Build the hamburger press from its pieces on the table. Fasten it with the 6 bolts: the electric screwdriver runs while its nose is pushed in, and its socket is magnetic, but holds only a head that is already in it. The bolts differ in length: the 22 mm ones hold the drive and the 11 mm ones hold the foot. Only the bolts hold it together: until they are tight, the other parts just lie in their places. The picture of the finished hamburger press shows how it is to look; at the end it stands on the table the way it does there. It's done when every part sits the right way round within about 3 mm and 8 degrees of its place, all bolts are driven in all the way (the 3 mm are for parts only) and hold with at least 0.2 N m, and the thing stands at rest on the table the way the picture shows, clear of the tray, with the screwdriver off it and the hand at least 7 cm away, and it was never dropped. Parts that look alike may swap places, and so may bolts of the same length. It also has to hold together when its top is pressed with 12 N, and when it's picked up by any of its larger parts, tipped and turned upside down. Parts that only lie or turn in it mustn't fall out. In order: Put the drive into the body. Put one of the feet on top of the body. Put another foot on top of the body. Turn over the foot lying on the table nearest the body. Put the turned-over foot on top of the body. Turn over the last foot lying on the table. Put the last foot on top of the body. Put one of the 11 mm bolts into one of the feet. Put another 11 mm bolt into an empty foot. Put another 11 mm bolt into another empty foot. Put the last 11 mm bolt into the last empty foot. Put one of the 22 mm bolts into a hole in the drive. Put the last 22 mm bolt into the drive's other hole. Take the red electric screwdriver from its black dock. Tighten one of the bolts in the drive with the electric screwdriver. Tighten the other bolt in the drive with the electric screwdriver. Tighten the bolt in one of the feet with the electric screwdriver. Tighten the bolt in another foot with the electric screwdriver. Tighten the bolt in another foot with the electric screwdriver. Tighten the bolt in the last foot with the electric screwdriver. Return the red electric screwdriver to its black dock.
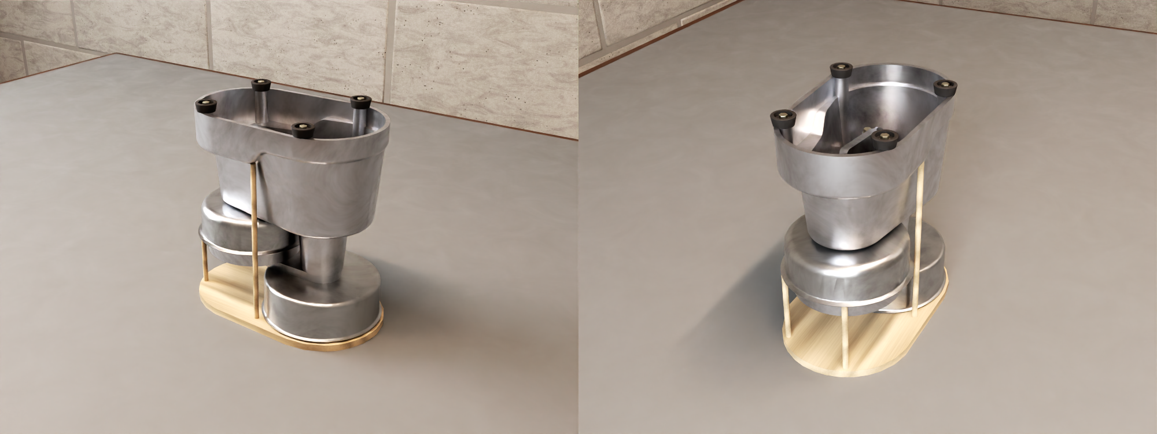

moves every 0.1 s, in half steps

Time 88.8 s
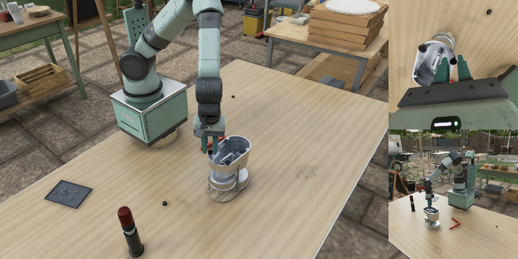C538 R503666430499600498401499515023e501555493

R490478452474508511500
R480484430463512516500
R470492417454514520500
R456502419450514520500
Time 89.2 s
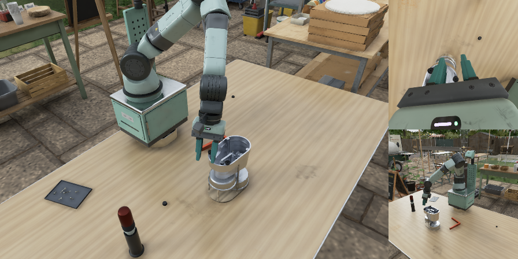C538 R498663415486595471403493525036e507560499

R441514430447512519500
R425530450446512517500
R413544471446512517500
R407554493450512515500
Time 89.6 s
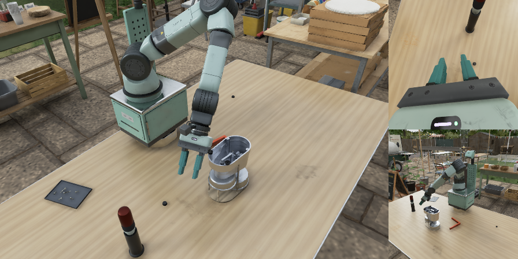C538 R482671406471575441407493536036e515570500

R411560511455510513500e499520428
R421568524459506511500
R431576528462504508500e538600446
R444584527467504506500
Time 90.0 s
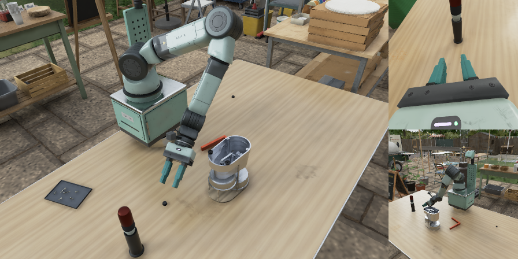C538 R466685410463553424409497542036e518582486

R454588525474504505500
R468584516483504505500
R481572511490502502500
R492554506
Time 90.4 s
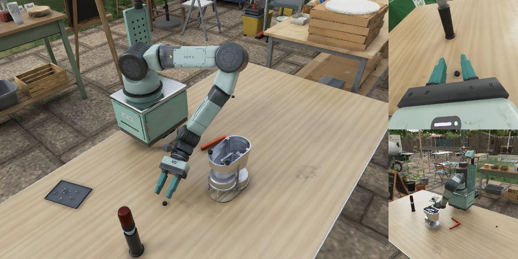C538 R460702414460542419410500544036e525609483

R496534502498500501500
R500518500
hold
hold
hold
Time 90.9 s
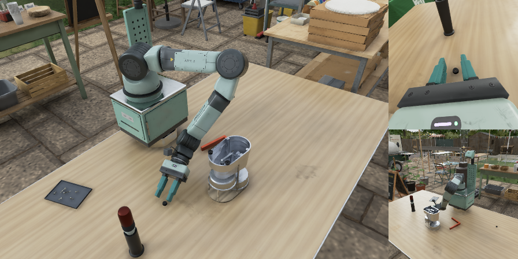C538 R460705414460542418410500544036e526614483

hold
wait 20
R500500500500500500490
R500506500
R500516500e502518504
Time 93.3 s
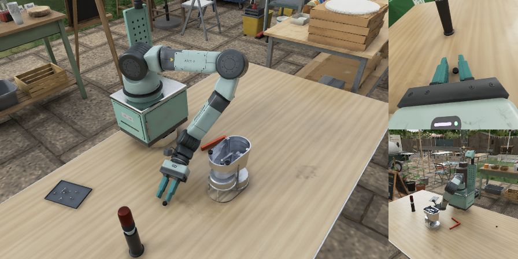C538 R460706414460542419410500544026e526614483

R501522502
R501520502
R500516500
R500514500
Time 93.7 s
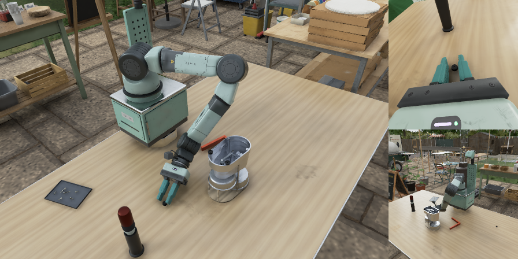C538 R460710414460542418410500544026e526619483

R500512500
R502508499
R500506500
R500504500
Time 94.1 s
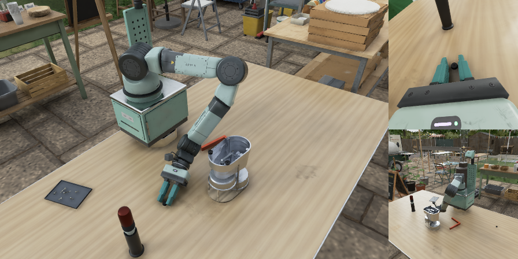C538 R460712414460542418410500544026e526620483

hold
R500502500502500499474
hold
hold
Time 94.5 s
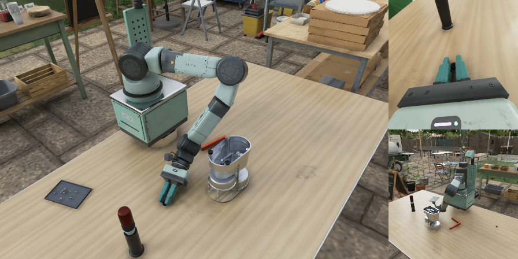C538 R460712414460542419410500544017e526620482

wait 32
R500500500
R500494500503500501500
R499492498509500500500
R499492498519500498500
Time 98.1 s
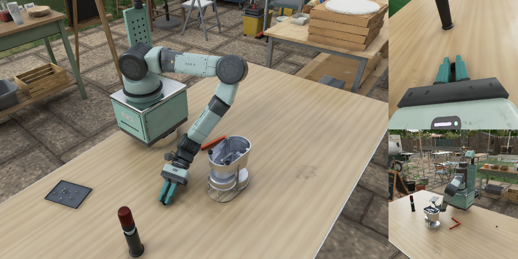C538 R460711414460544420410498544016e525618482

R501498497531502497500
R500500496544502496500
R500500496553502496500
R498500496555504496500
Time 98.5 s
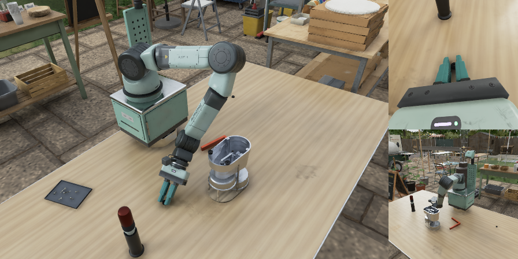C538 R460711413460566437411488543016e518601470

R499500498554506494500
R499502498553508492500
R499502498554508489500
R498502501553510487500
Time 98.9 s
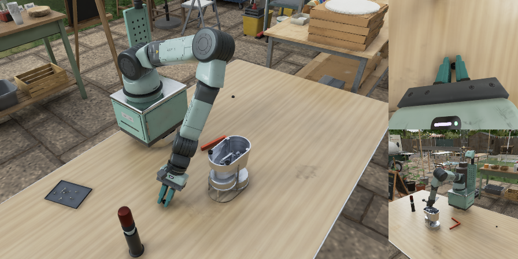C538 R460711413462585465412477541016e507587459

R498502501552512484500e449484448
R500502500548512479500
R501504502545514474500
R499504503542516466500
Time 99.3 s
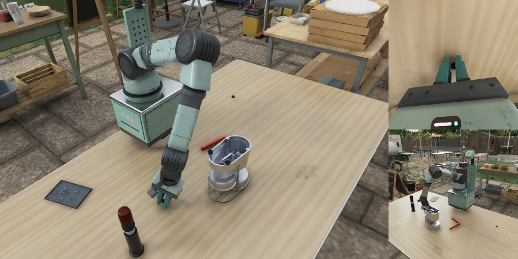C538 R460712413475597505412475539016e495585447

R499504503533514461500
R501504502521510458500
R503506501507506462500
R502506499501504473500
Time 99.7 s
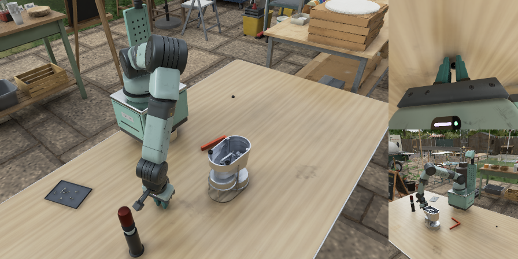C538 R460712413503598522410493543016e473582434

R502508499499502483500
hold
R500504500
R500504500
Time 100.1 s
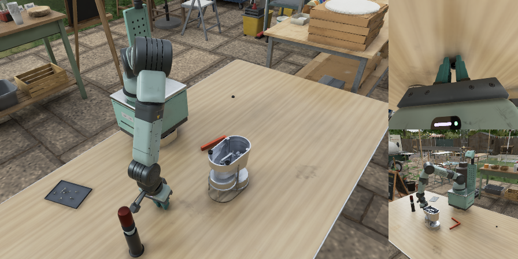C538 R460713413511597521410500544016e466582432

R498504501500500500515
R500502500500500500507
hold
hold
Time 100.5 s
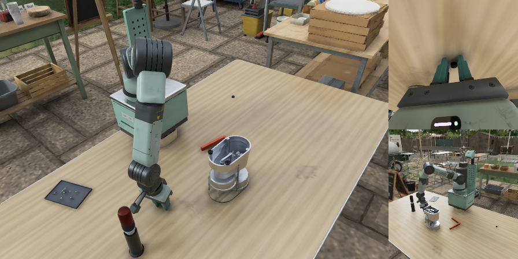C538 R460714413511597521410500544027e466582431

hold
hold
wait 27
R502498504
R502496505
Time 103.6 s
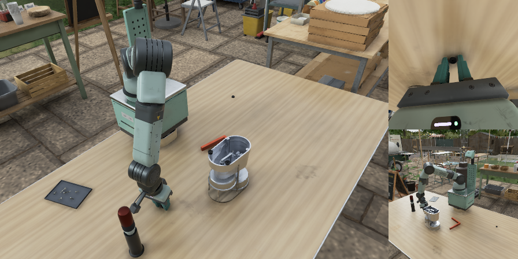C538 R460714413511597521410500544023e467582431

R502496505
R502498504
hold
hold
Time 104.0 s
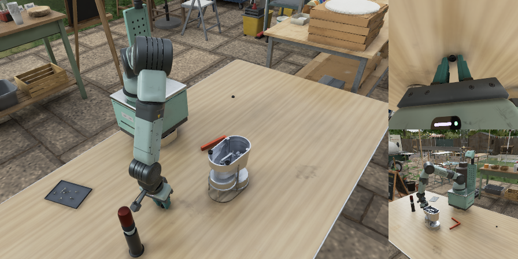C538 R461713414511597521410500544023e467582432

R500500500500500500477
hold
hold
hold
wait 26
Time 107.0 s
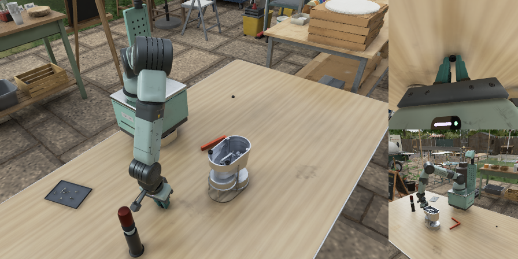C538 R461713414511597521410500544017e467582432

R500496500
R500486500
R501468502
R503444503500502500500
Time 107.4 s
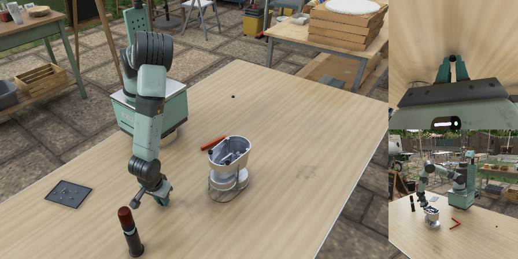C538 R461709414511597521410500544017e467579433

R507422506500504500500
R515404509500508500500
R524396514501514502500
R535398520501520502500
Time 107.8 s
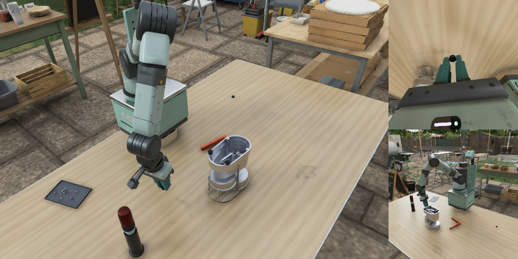C538 R464691416511597520413500549017e470564445

R545404528499526503500e511426580
R557410534498530501500
R565420539498532501500
R576432543500534500500
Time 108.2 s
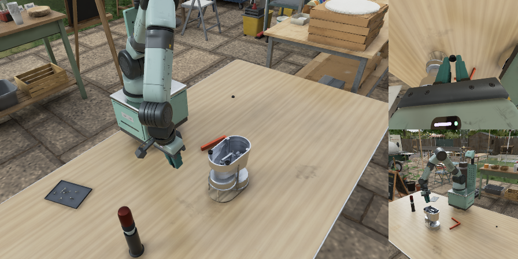C538 R477670424515598515427500569017e473549462

R583442549500534500500
R588452551500534500500
R591460554500534500500
R592472556502536499500
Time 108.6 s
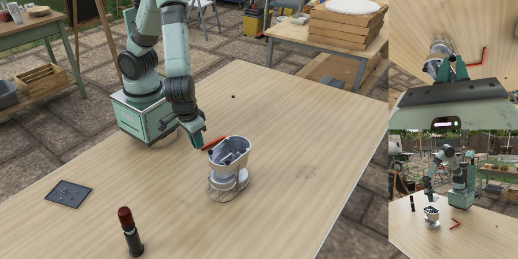C538 R496661435518598511447500585017e476542479

R594482555501538497500
R595494557501542497500
R590504555501544497500
R577518545500542496500
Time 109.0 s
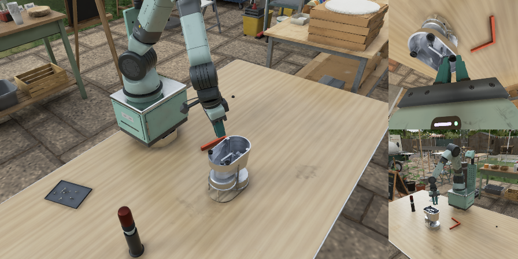C538 R515660446521598505475500597017e480541491

R559526535500534496500
R533528520501522497500
R515522509
hold
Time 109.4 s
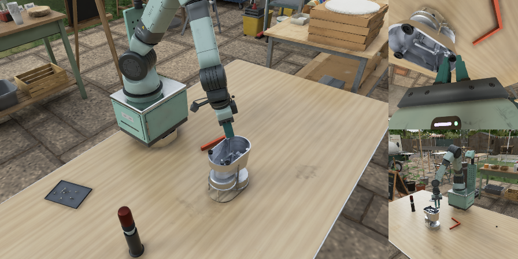C538 R521665450523597503488500599017e486543493

R500504500500502500500
R500500500
R500500500500500500500
R500500500
hold
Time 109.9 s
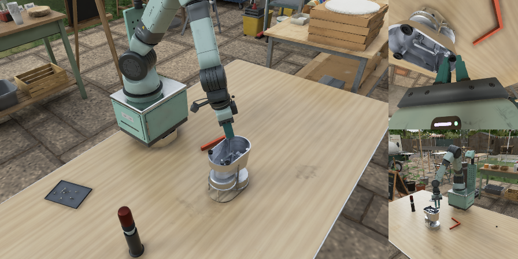C538 R521665450524597502488500599017e486543493

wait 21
R500504500
R502506499
R502508499
R500506500
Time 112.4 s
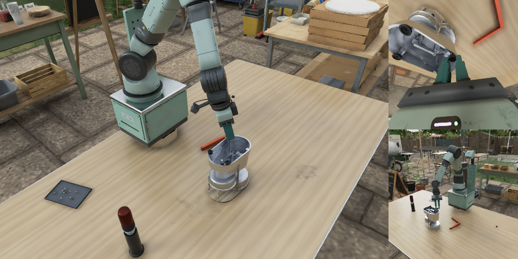C538 R522666450523597502488500599017e487544492

R500506500
hold
R500504500
hold
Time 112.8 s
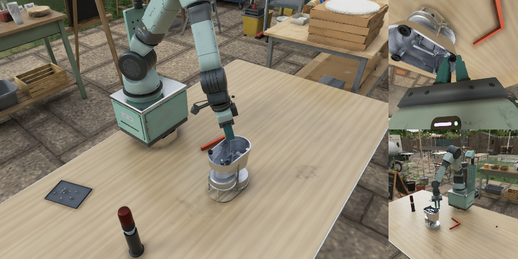C538 R522667450524597502488500599017e487544492

R500504500
R500502500500500500515
R500502500500500500506
hold
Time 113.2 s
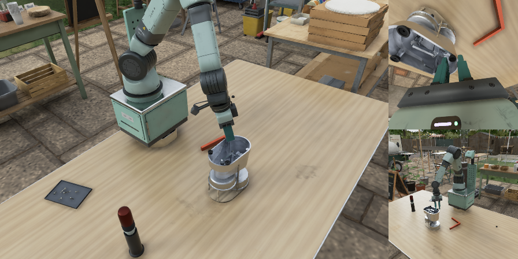C538 R522668450524597502488500599024e487545492

hold
hold
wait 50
R500494500
R501484502499498498513
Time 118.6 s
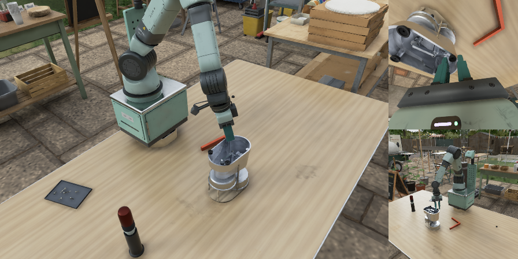C538 R522668450523597502488500599023e487544492

R513476514495492498500
R530472528489482496500
R547474547483470492500
R559480559475462489500
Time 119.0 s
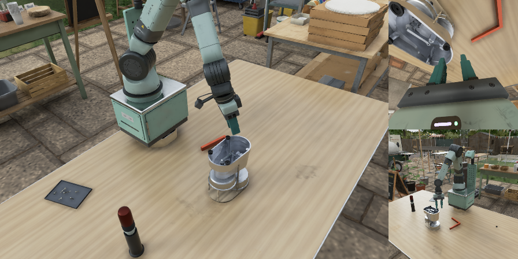C538 R527662455527596499476508597036e483541497

R566486569471458489500
R566492576469456490500
R562498582470458491500
R563502588470460491500
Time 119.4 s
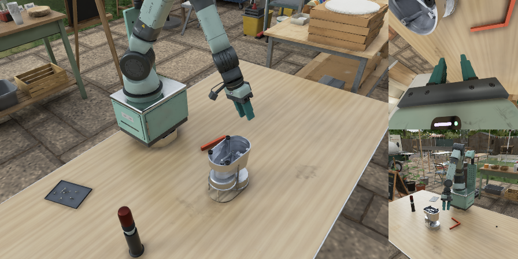C538 R541661471536592488449530581036e481539504

R559504590471462493500
R554504592470464496500e520510550
R549506596470466496500
R544508594470468496500e524520585
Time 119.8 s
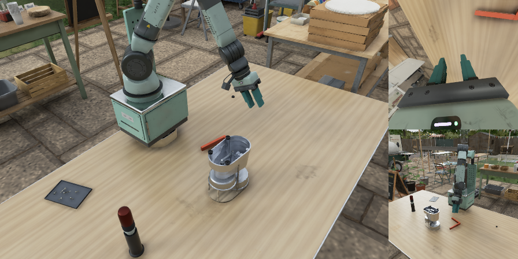C538 R552662490544587478433548556036e485541513

R542512600469468498500
R537514599470468500500
R530516598470470500500
R523516601470472500500
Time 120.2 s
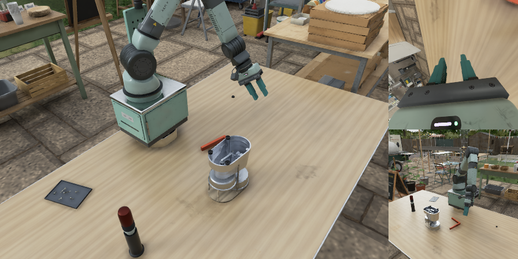C538 R560665511550581470423557527036e489547535

R515518605468472501500
R508520602468472501500
R502524600469474503500
R498526599467474504500
